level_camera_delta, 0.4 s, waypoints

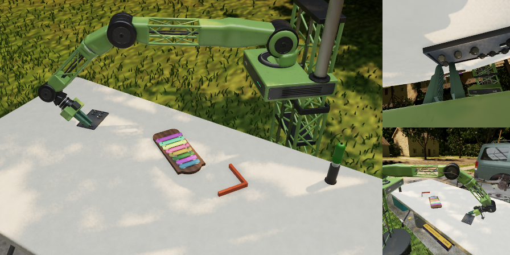R -470 1109 1534, 73 64 -23, 29 1 96, 14. Base. Camera 1123, 1 59 81, 100 -1 0

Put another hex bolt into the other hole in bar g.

R502502500
